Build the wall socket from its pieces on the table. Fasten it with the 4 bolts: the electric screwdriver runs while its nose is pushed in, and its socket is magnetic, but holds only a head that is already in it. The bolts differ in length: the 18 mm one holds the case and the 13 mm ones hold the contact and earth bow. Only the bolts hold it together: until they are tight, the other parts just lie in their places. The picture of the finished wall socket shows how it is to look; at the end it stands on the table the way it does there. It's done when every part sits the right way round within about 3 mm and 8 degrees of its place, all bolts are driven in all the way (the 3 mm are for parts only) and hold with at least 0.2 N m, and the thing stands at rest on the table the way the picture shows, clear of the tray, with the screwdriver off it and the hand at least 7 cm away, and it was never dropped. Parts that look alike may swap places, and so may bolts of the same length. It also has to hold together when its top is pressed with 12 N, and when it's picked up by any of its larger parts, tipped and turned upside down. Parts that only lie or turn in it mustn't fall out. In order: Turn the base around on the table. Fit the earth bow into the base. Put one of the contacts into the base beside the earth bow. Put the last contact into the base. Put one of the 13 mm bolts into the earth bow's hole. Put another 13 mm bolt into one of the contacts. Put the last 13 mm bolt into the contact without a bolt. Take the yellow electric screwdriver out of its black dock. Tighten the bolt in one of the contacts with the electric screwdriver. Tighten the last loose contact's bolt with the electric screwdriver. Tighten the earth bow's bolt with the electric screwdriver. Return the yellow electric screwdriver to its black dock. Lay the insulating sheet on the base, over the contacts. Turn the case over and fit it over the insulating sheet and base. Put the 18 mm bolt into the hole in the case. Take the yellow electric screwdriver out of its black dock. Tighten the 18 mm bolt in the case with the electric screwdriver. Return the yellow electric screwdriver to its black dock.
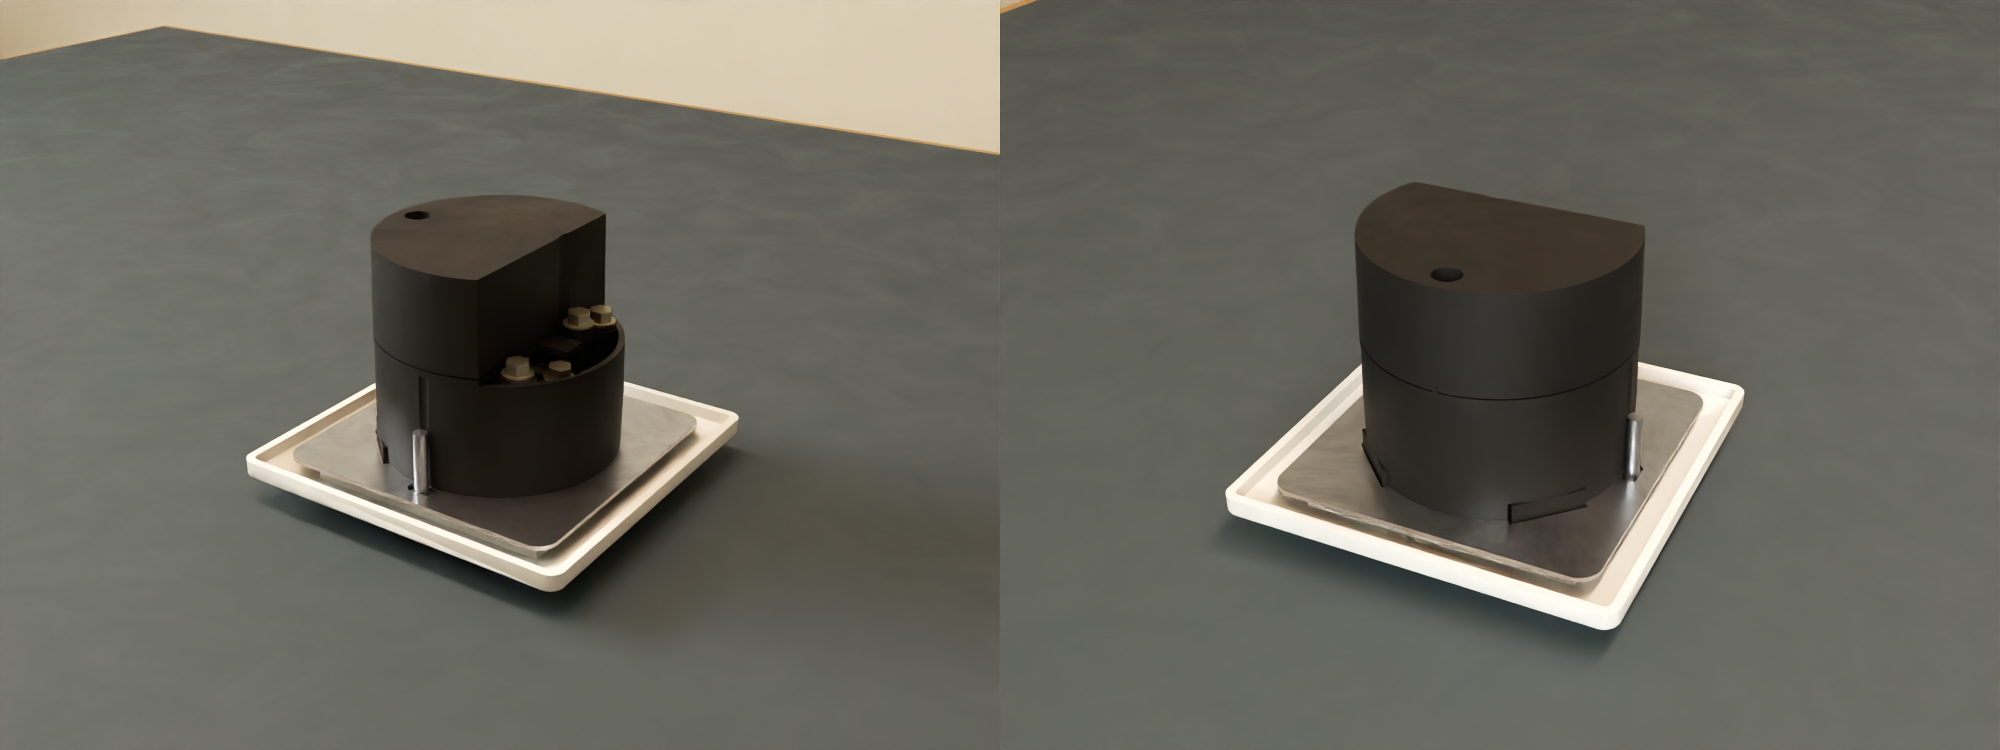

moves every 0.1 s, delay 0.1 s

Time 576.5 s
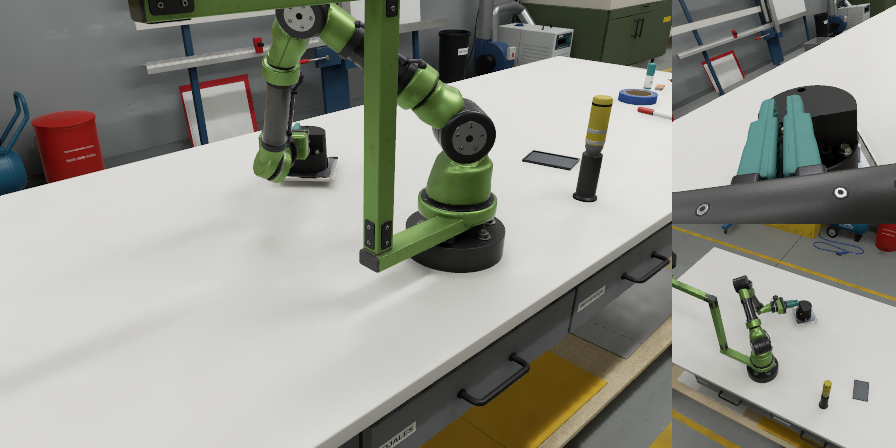C527 R473601559510502599600500490008e486529476

hold
hold
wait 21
R501500500
R504500501
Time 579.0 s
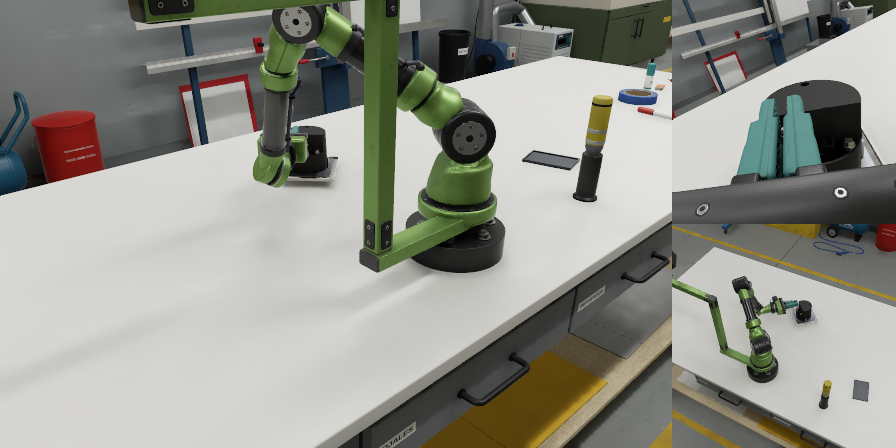C527 R473602559509501600600500491008e485530476

R507500501
R512500502
R516501502
R516502503
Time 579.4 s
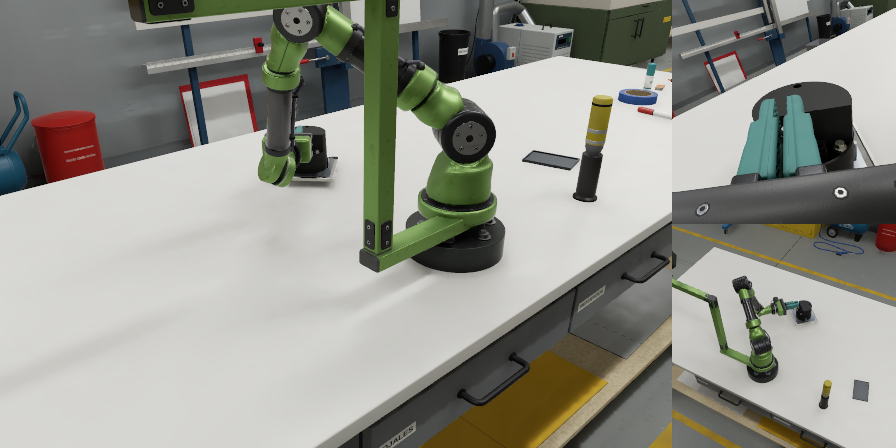C527 R476602559509501600600500491008e485530476

R512503504
R507503504
R503502503
hold
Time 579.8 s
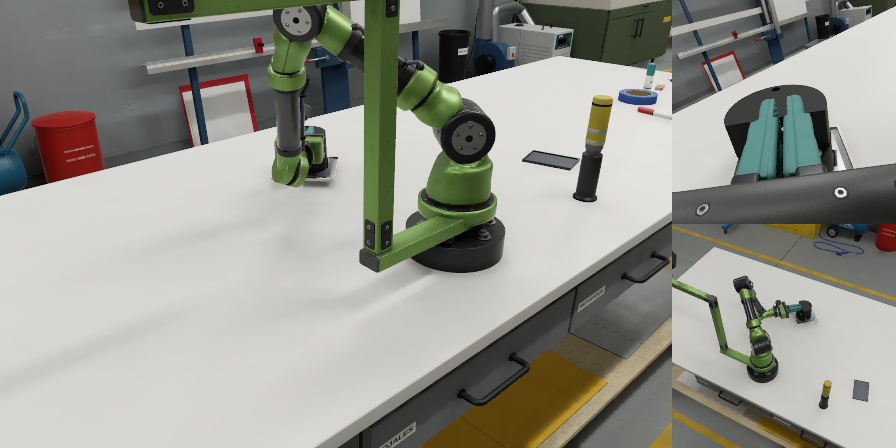C527 R481603561509501600600500491008e485530477

hold
hold
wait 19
R500502500500500501500
R500503499
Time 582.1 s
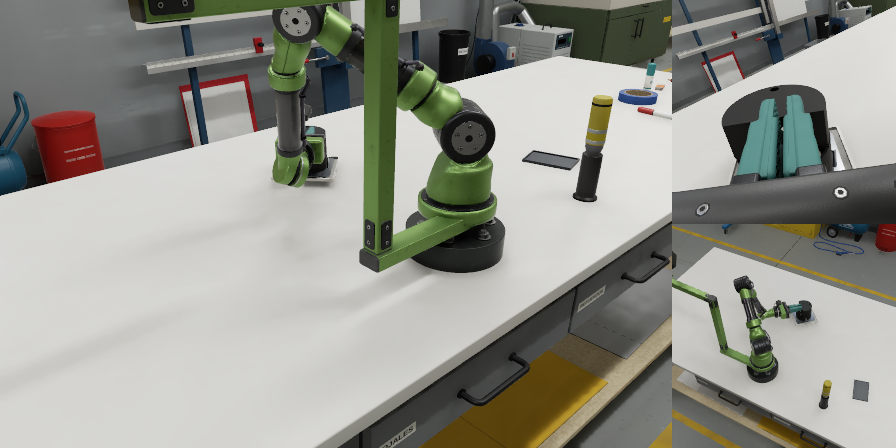C527 R481603561509501600600500491008e485530478

R500503500
R500503500
R501504500
R500500500
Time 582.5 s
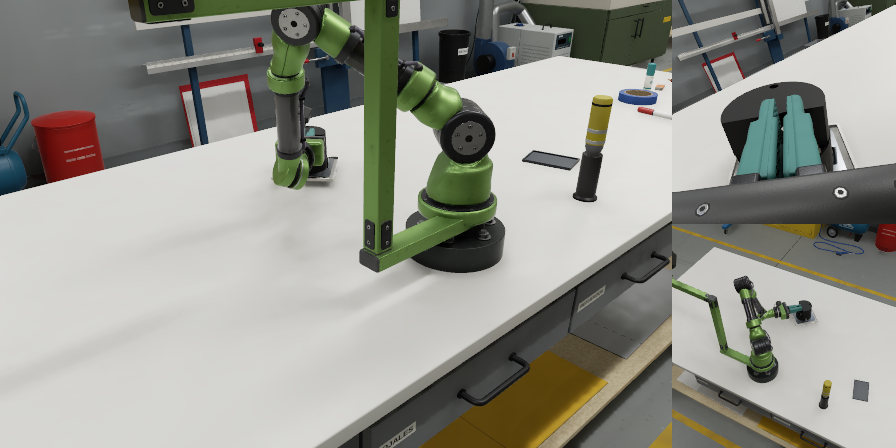C527 R481604561509501600600501491008e484531478

hold
hold
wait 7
R500499500
R500498500
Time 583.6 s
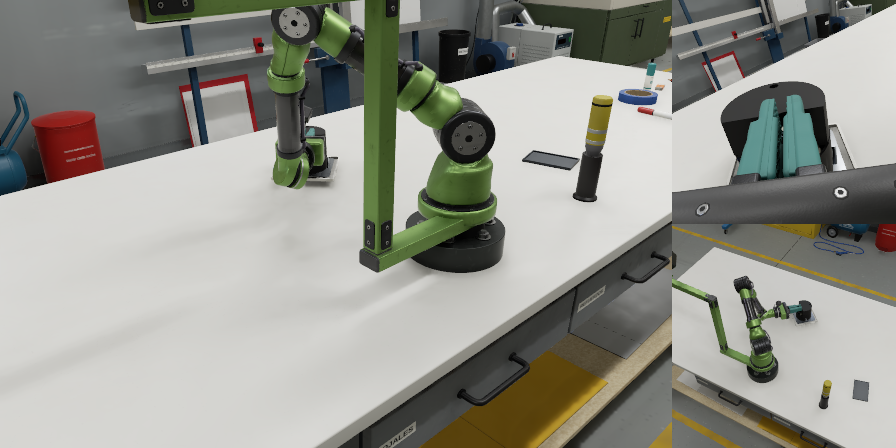C527 R481604561509502600600500491008e485531478

hold
R500500500
R501502500
R501503500
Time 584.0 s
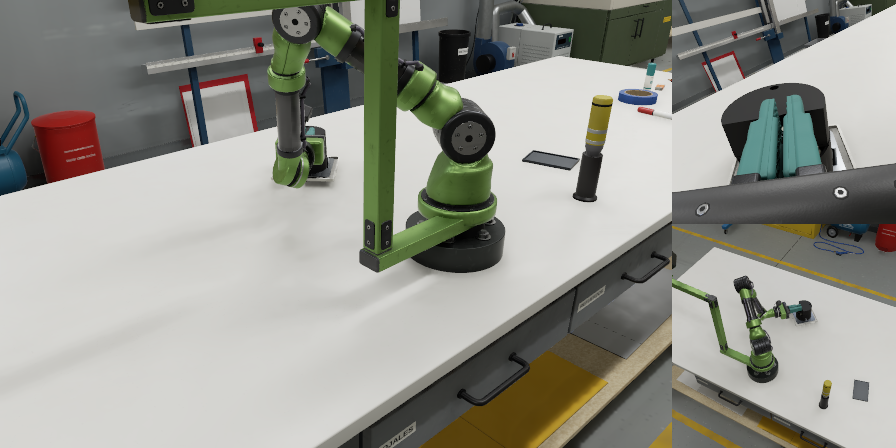C527 R481604561509502600600500491008e485531478

R500504500
R500504500
R500504500
R500504500
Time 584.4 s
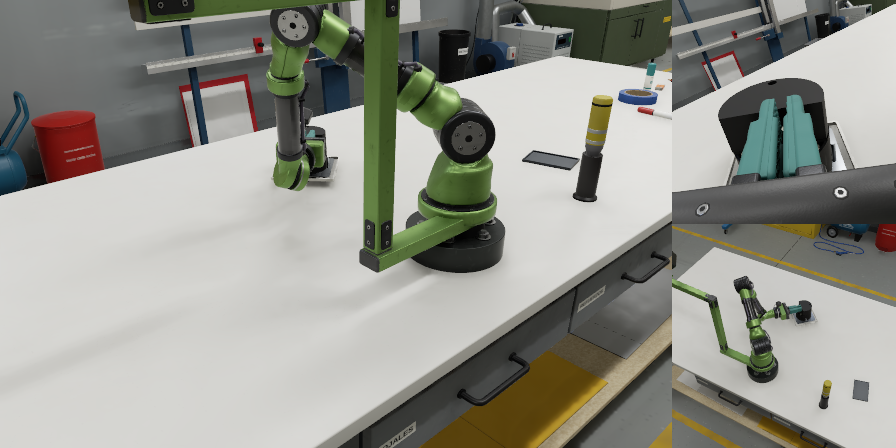C527 R481605561509501600600500491008e484532478

R500503500
R500503500
R500503500
R500503500
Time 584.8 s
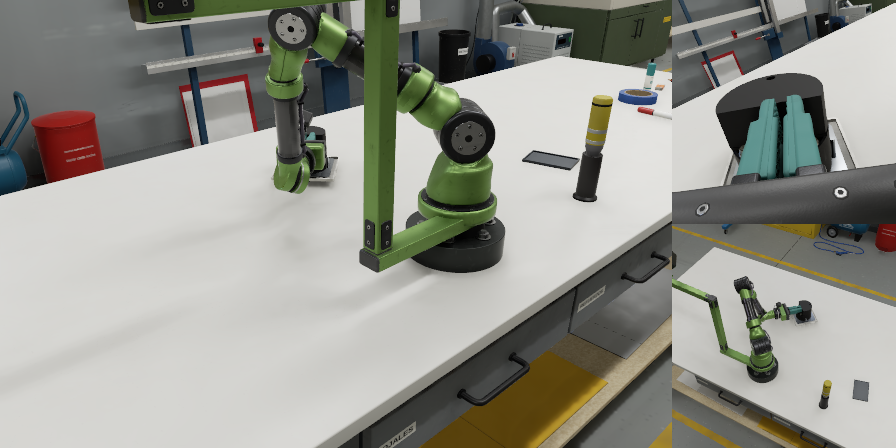C527 R481607561509501600600501491008e483533478

R500500500
hold
hold
hold
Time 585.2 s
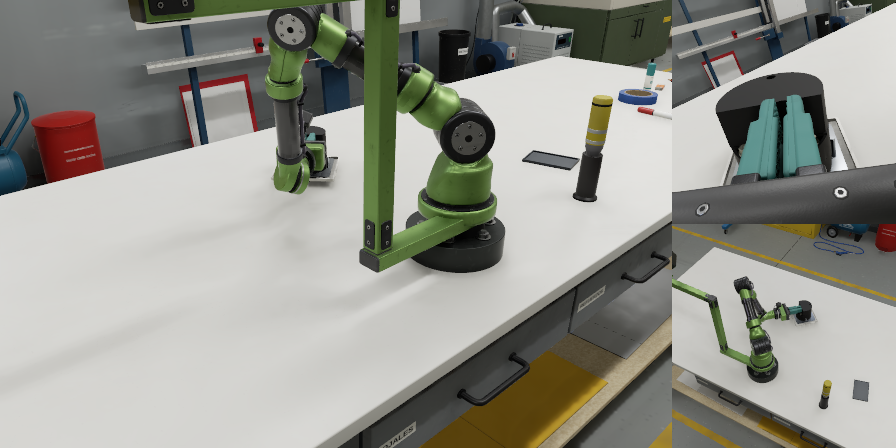C527 R481607561509501600600501491008e483533478

hold
hold
hold
hold
hold
R500500500500500500514
R500500500500500500505
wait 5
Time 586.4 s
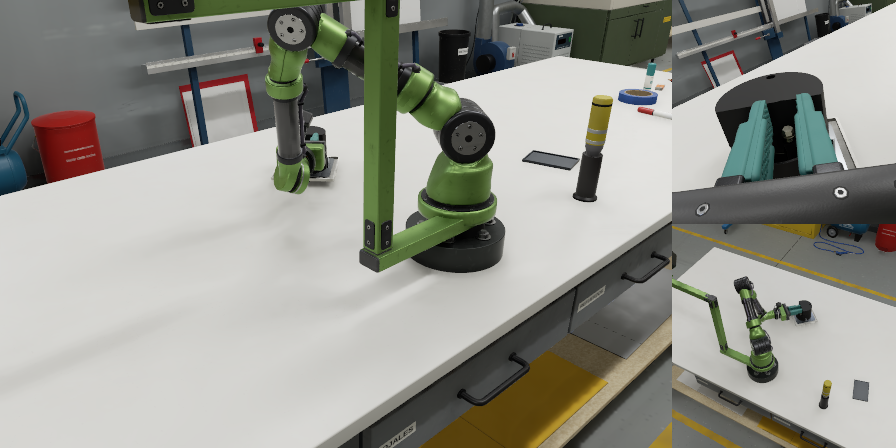C527 R481607561509502600600501491022e483533478

hold
hold
hold
hold
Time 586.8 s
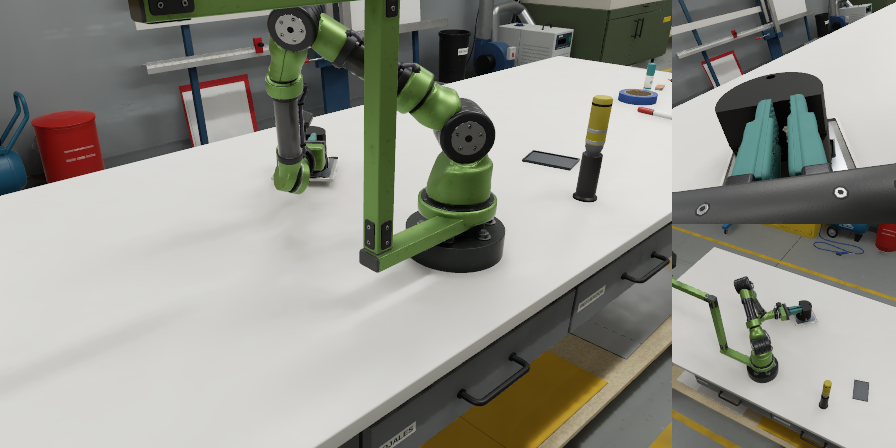C527 R481607561509502600600501491013e483533478

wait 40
R500500499
R500500497
R500499495
R500496492
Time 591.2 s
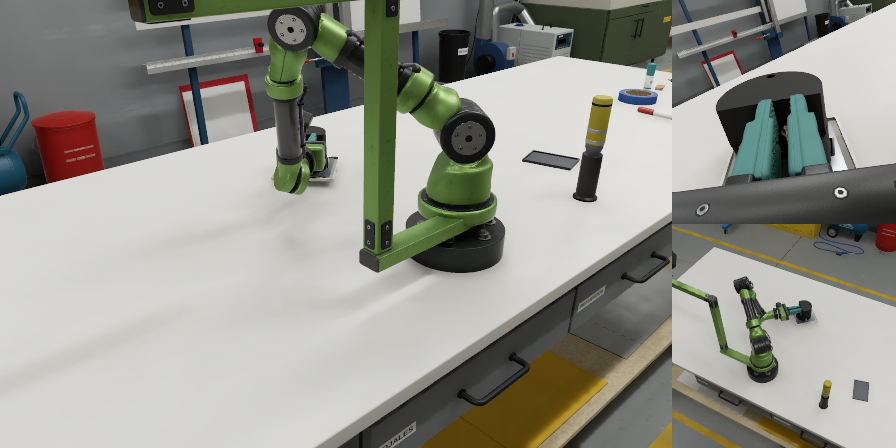C527 R481607560509502600600500491013e483533478

R504491490500503500540
R510486490499508500540
R520482494499515501540
R532480498499522502540
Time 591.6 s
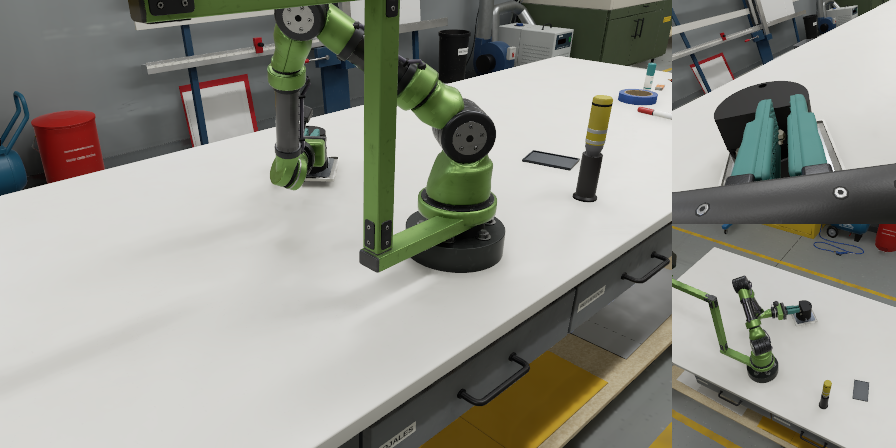C527 R484602556517502598599500483018e486529476

R541481501498526503540
R545483501497529503540
R548485500496530503500
R549486500495530505500
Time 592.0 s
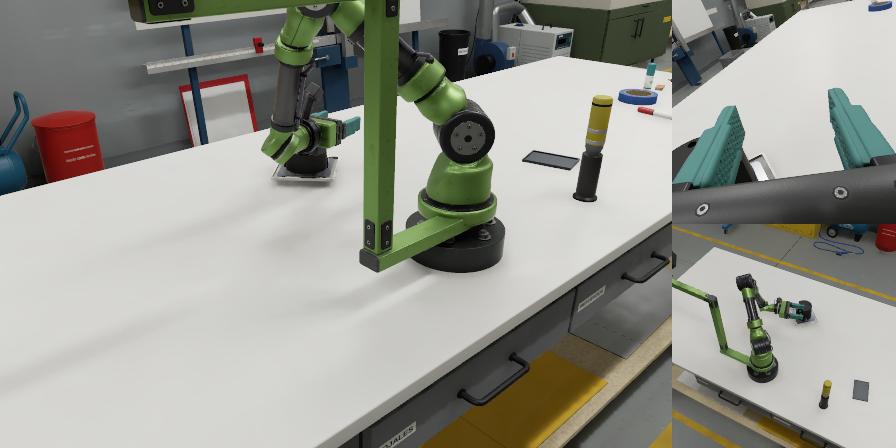C527 R502594556554507584584503446076e492522480

R549488499495529506500
R548489497495529506500
R548489496495528507500
R548489496495527509500
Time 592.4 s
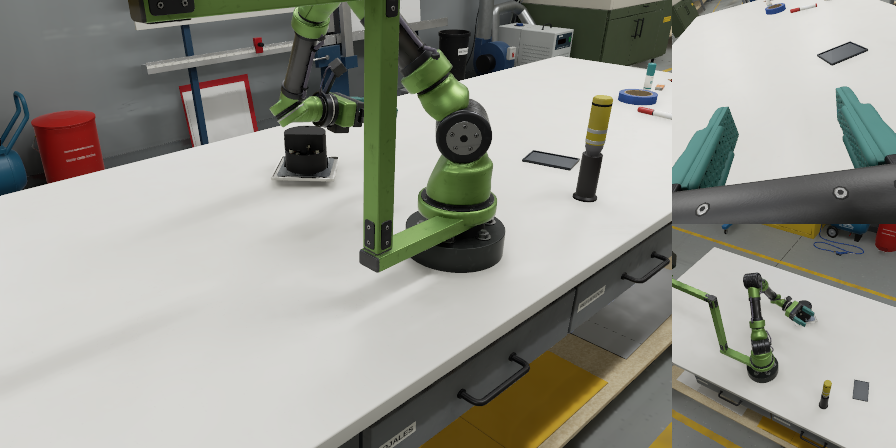C527 R524589556583519552552503415080e500516487

R548490495496527510500
R548491494496526510500
R548491493496525511500
R548491492497525512500
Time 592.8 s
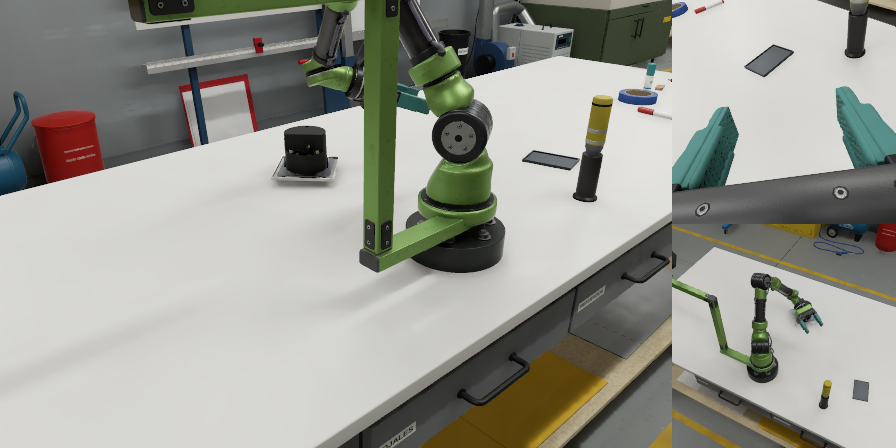C527 R545585553593535514515502401080e510511494

R547492491498524513500
R546492491499522514500
R546492491501521514500
R546493489502521514500
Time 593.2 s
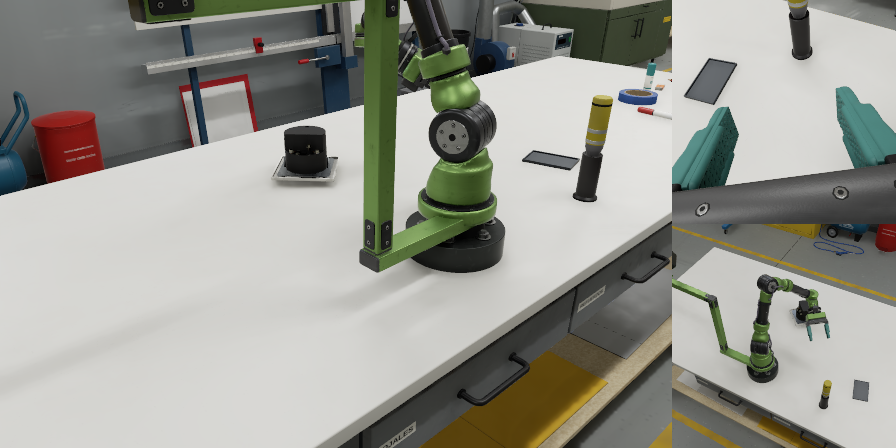C527 R565581550582554481479498402080e523506498

R546494488503520515500
R546495487505519515500
R545495487507519514500
R544496486508518514500
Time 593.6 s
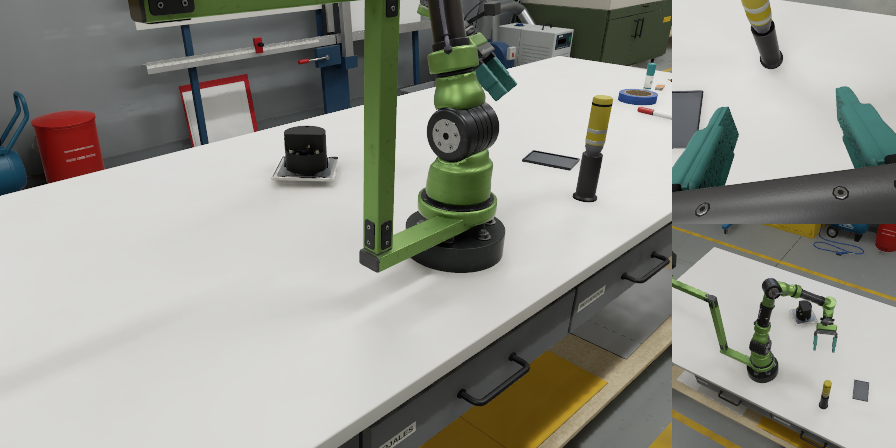C527 R586579544559571463451496413080e535503498

R543496486509516513500
R543496485510515512500
R543497485512515511500
R542499484514514510500
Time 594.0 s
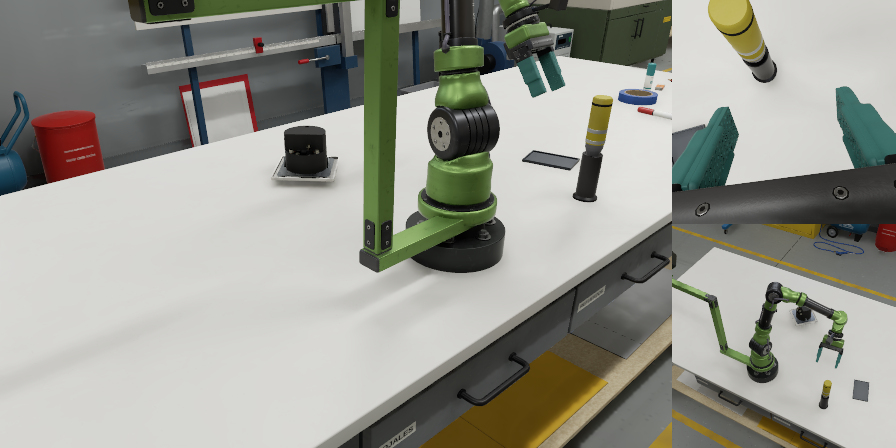C527 R605577538534586463432495427080e543502499

R539500484514513509500
R536501486513511507500
R528502489510508504500
R518502492507506502500
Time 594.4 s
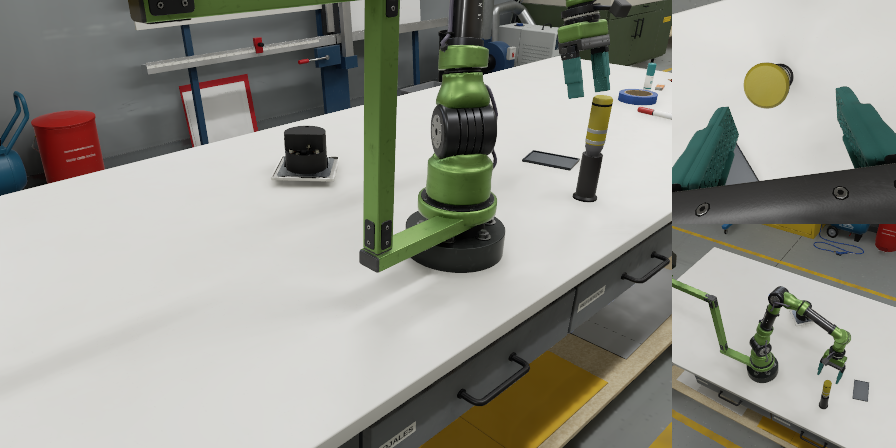C527 R621577531517596476420499440080e550503501

R509501496504503501500
hold
R501500500
hold
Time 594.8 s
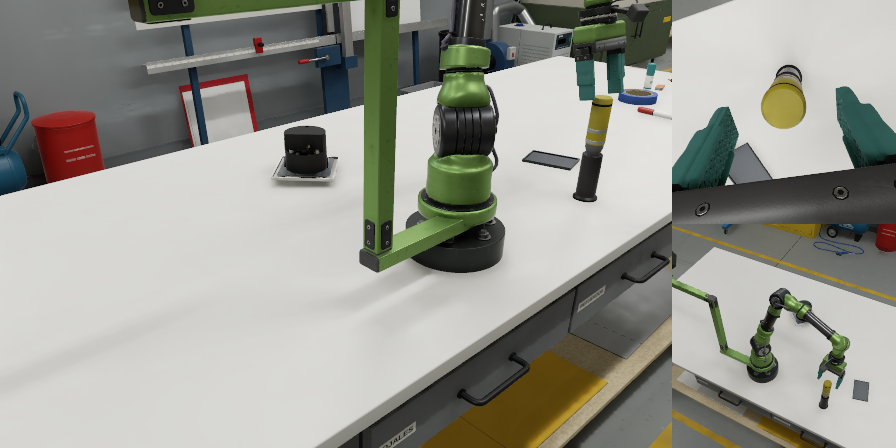C527 R625578530514597480417501443080e553503501

R500500500
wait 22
R500501500500500500474
R500506500
R500512499
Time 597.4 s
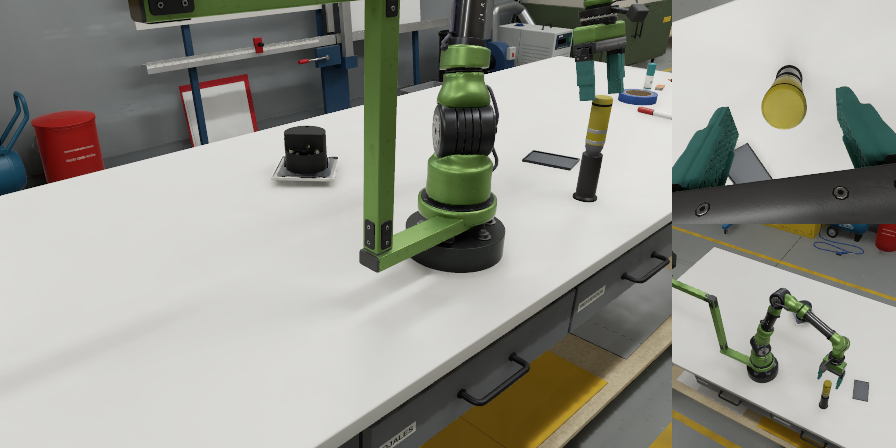C527 R625578530514597480418501443080e553503502

R501521498
R502527497
R502527497
R502524497
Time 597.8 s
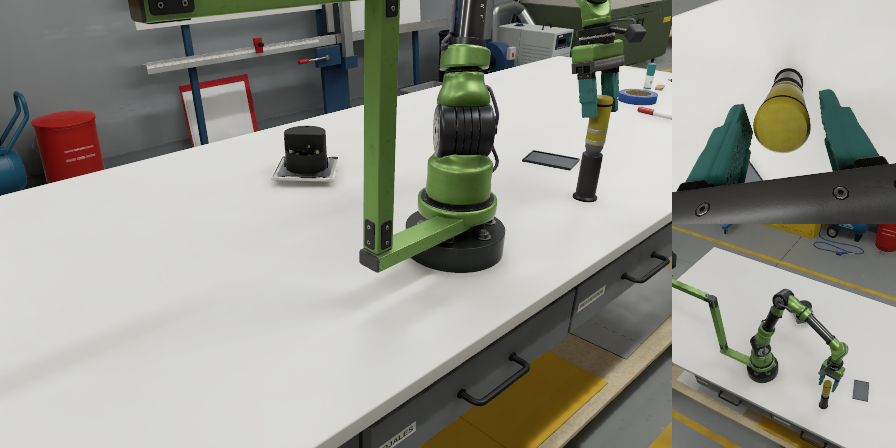C527 R625588529514597480418500443054e553504505

R502520498
R502516498
R501512498
R500507499
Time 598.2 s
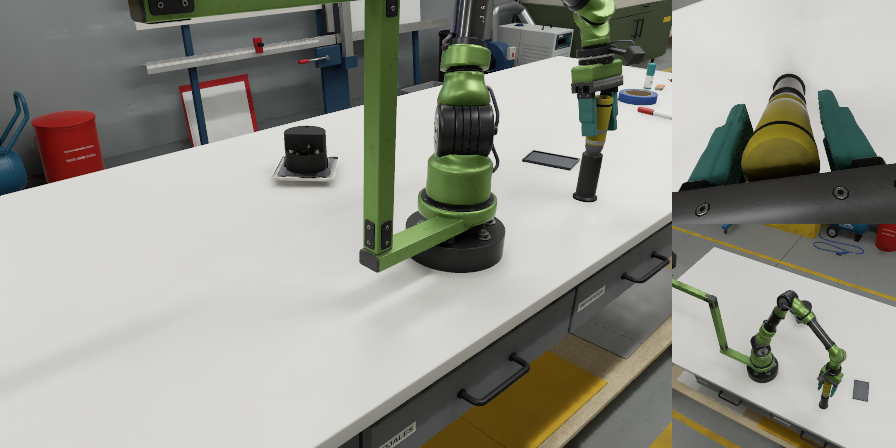C527 R626596528514597480418501443054e555506509

R500503500
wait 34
R500500500500500500460
R500500500500500500460
R500500500500500500460
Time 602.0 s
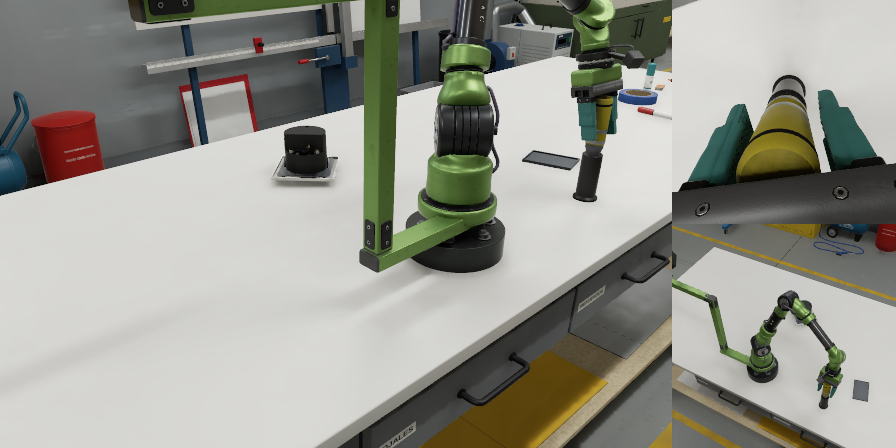C527 R626597528514597480418501443054e555507509

hold
R500500500500500500460
R500500500500500500490
R500500500500500500490
R500497500500500500490
R500491500
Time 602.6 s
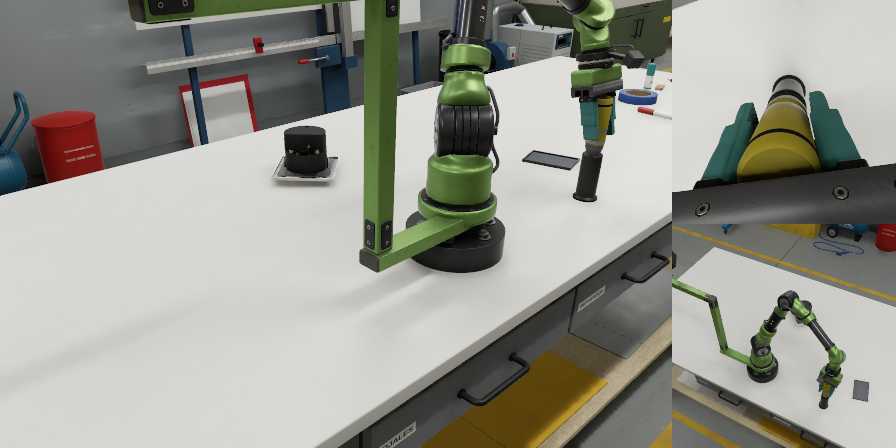C527 R626597528514597480418501443041e555507510

R500482500
R501474500
R501468500
R500465500
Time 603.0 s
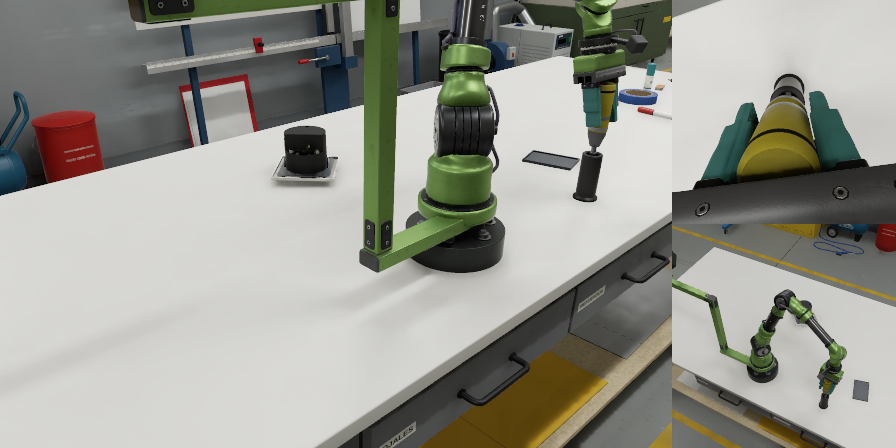C527 R626589527514597480418501443041e554505506

R499465501
R499466502
R496468508500498501500
R491472515500496501500
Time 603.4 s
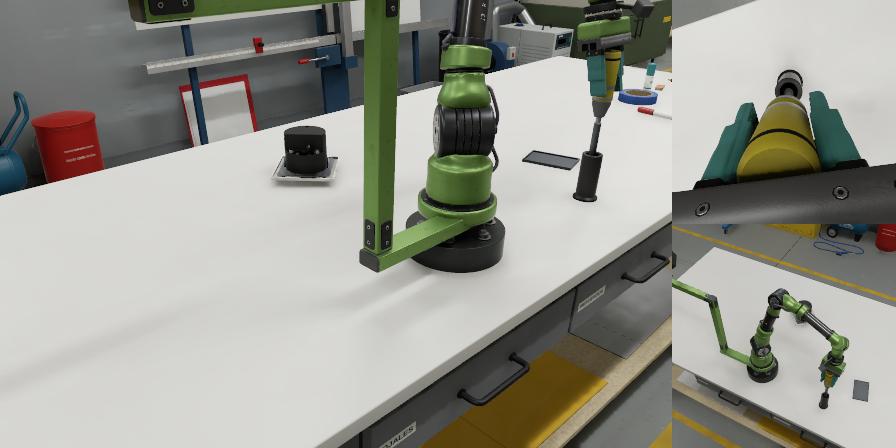C527 R626574528514597480418501443041e553503500

R483480525500494501500e493500502
R477486533501492501500
R471491537501491501500
R468493538501490500500
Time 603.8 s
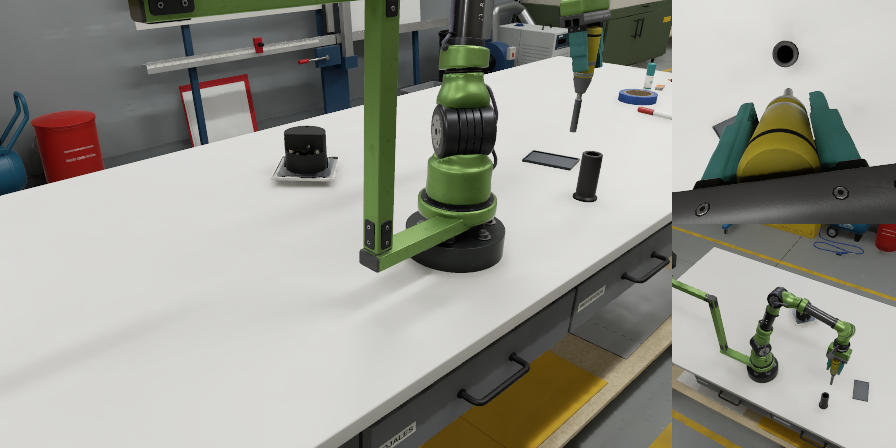C527 R618566540515597483424500435041e551502500

R465494538501489500500
R462495535500490501500
R460496533500490501500
R459497531501489501500
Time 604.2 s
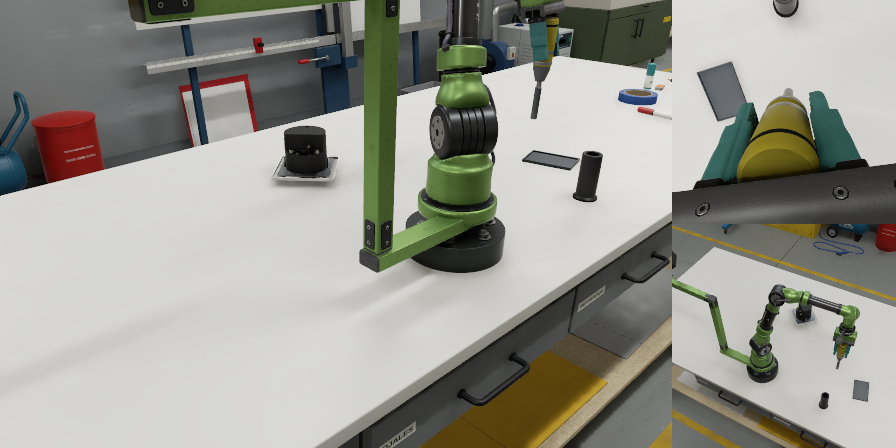C527 R602564556517598485435500424041e547503501

R458498529501489501500
R457498526500490501500
R456498522500491500500
R456498518501491500500
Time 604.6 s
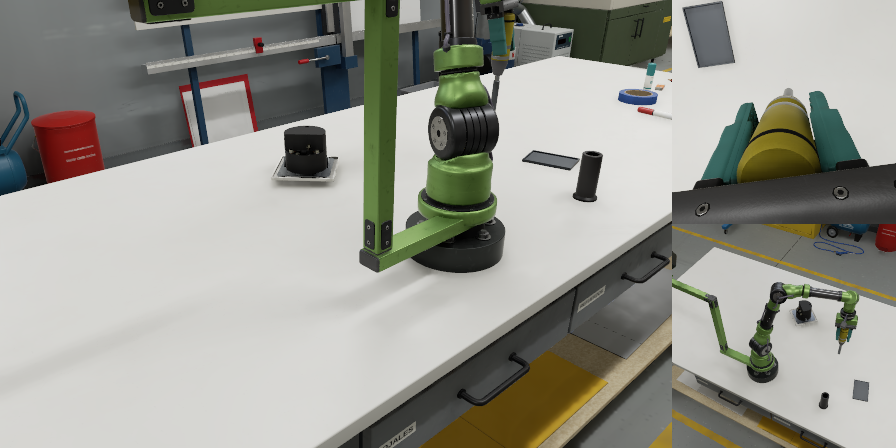C527 R583564568518598489448500415041e543504503

R455499516501491501500
R454499514500490501500
R453500511500490500500
R452500509501490500500
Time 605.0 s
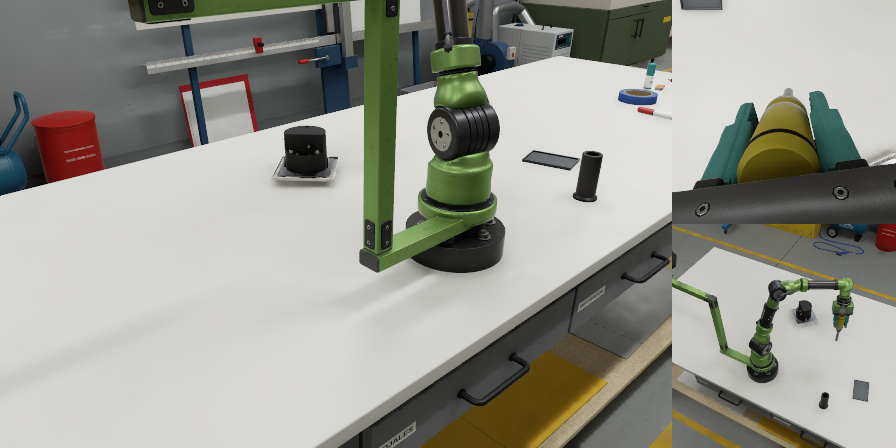C527 R563563574519598492461500408041e539504503

R451500507501491500500e485502499
R451501506500491500500
R451502503500490500500
R451502500500490500500
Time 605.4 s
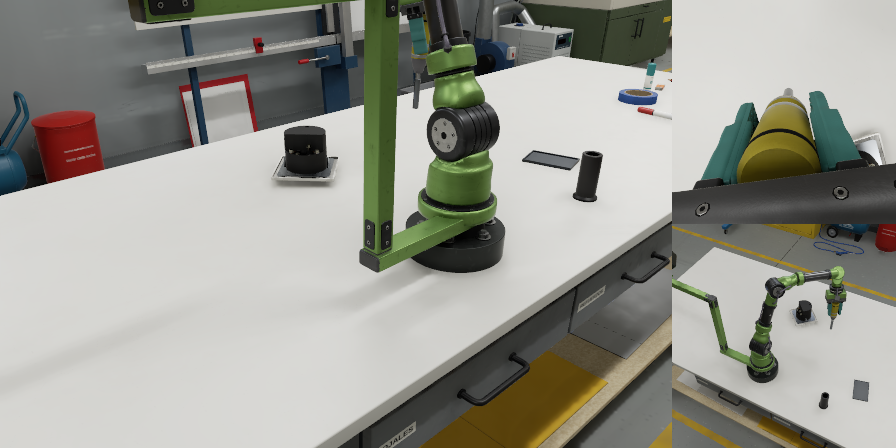C527 R542564577520598495474501403041e533505503

R450502497500491499500
R451502494500491499500
R451503490500490500500
R451504488500490500500
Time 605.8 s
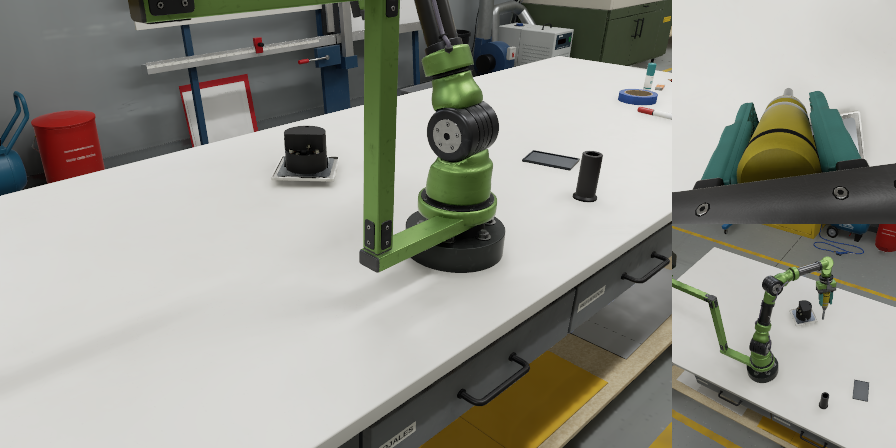C527 R520566575522598499488501401041e528506502

R451504485500491500500
R452504482500491499500
R454505480500490499500
R456506479499491499500
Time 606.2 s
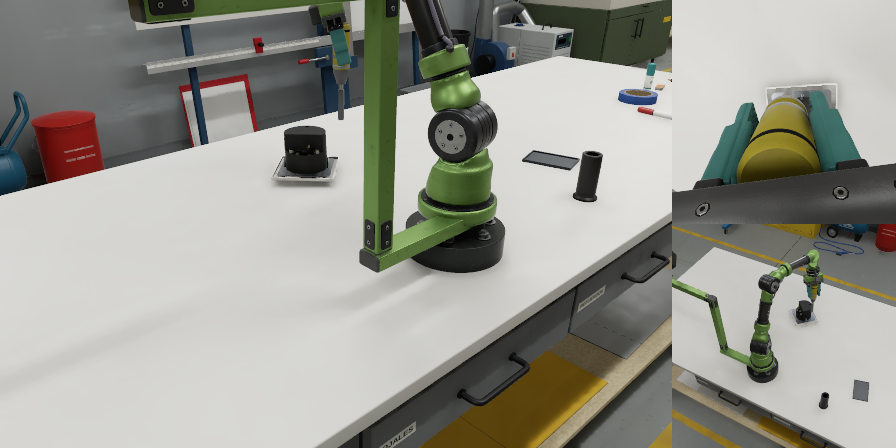C527 R499568568523597502503501400041e523507499

R461507480499492500500
R467508481500493500500
R477506486500495500500
R486504492500497500500
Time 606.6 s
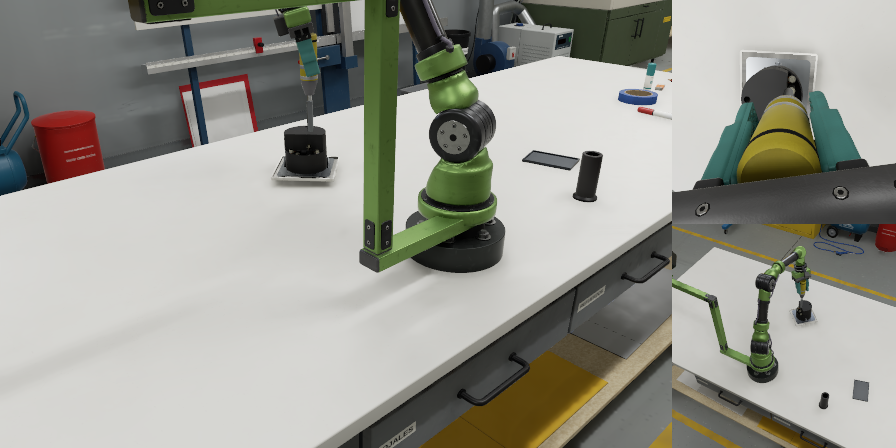C527 R483571560524597504515501401041e518508497

R493501496
hold
hold
hold
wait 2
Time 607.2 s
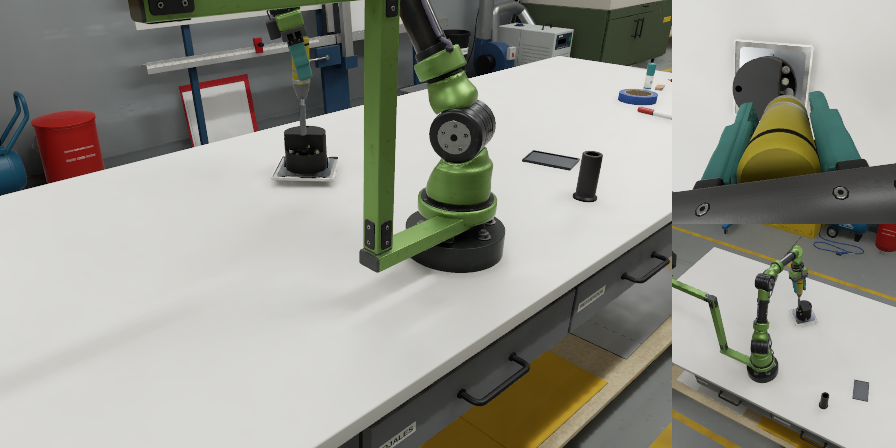C527 R481572558524597505516501401041e516508497

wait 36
R501501500
R502503500
R504505501501500499500
R505508502502500499500
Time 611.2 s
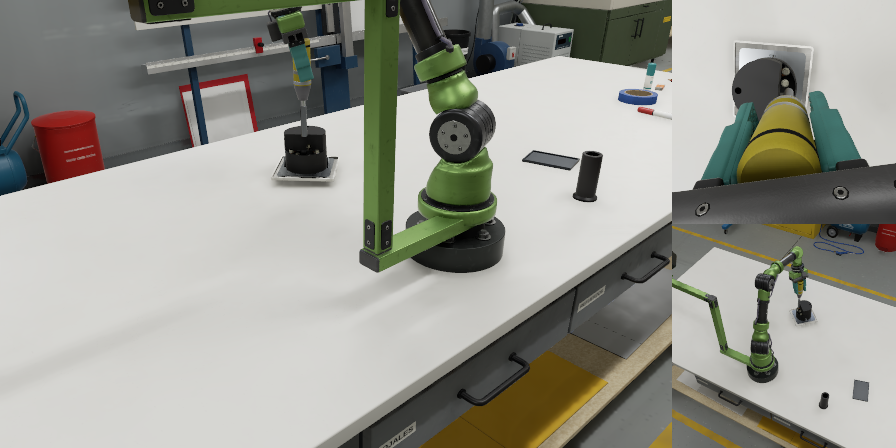C527 R481573558524597505516501401041e517508497

R504508502
R503507501
R502505501
R500503500
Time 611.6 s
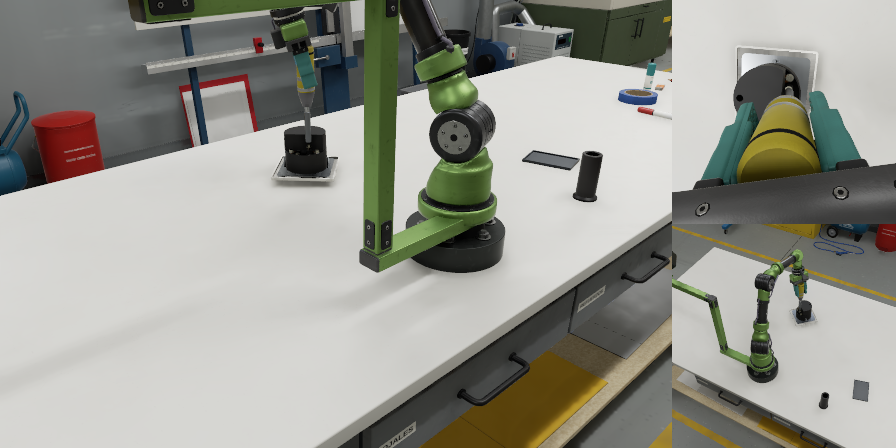C527 R483577559524597506516502401041e517508496

hold
hold
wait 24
R500500500
R500501501
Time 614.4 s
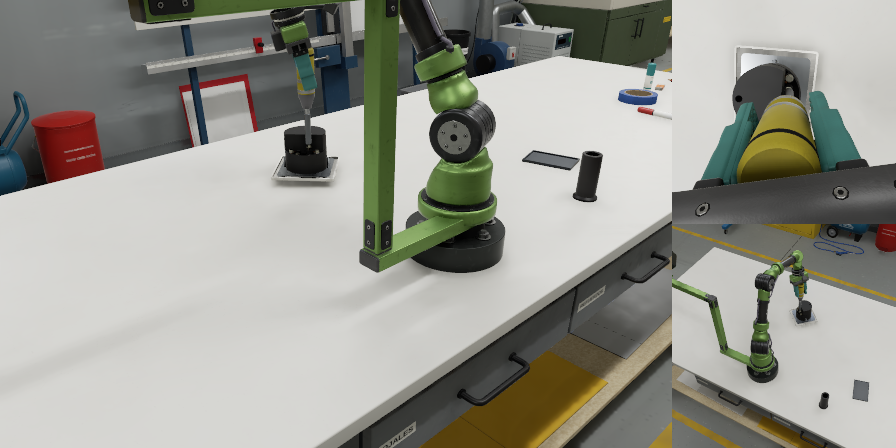C527 R483578559524597506516502401041e517508497

R500503501
R500503500
R500503499
R500504500
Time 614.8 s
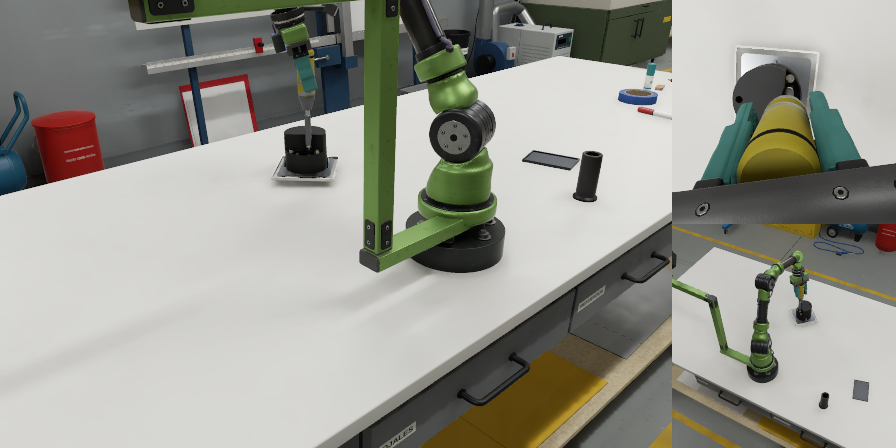C527 R483578559524597506516502401041e517508497

R500505500
hold
R499504500
hold
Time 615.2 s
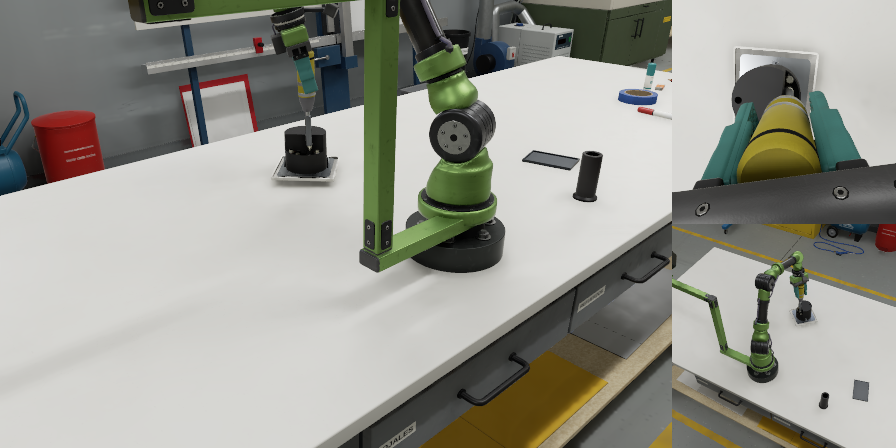C527 R483579559525597506516502401041e516508497

hold
R500504500
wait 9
R499503499
R500503499
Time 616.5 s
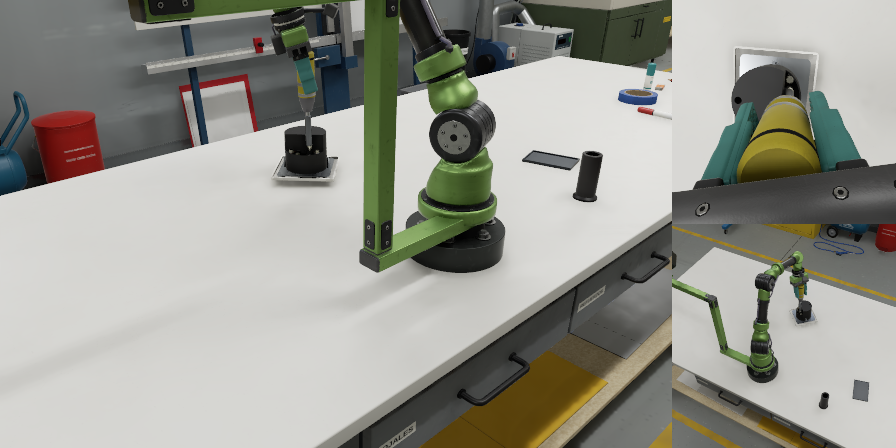C527 R483579559525597506516502401041e516508497

hold
R501503500
R501503501
R500503501
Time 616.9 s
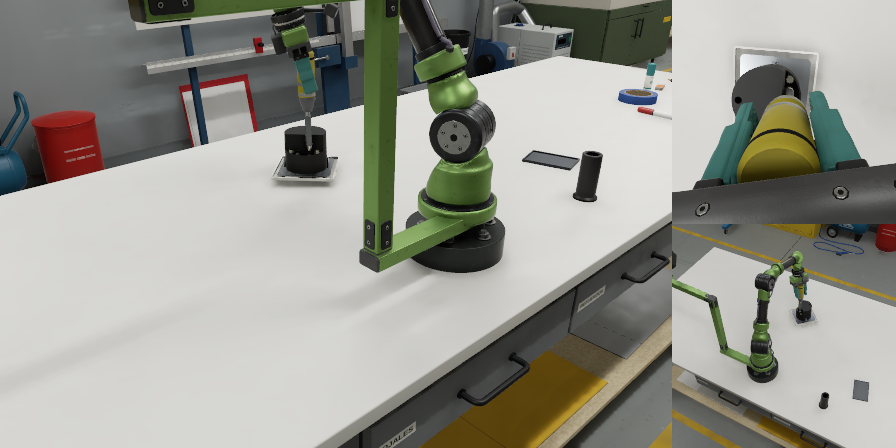C527 R483579559525597506516502401041e517508497

R499503501501500500500
hold
R498503501
R498503500
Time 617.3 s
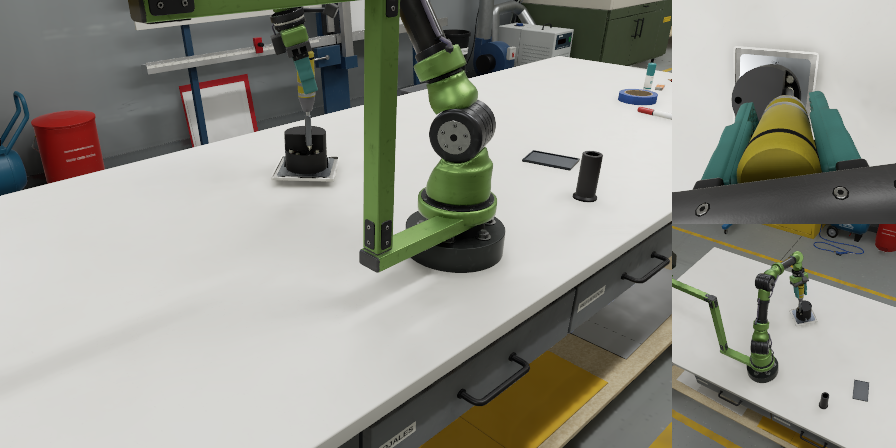C527 R483579559525597506516502401041e516508497

R499504499
R501504500
hold
R502503500
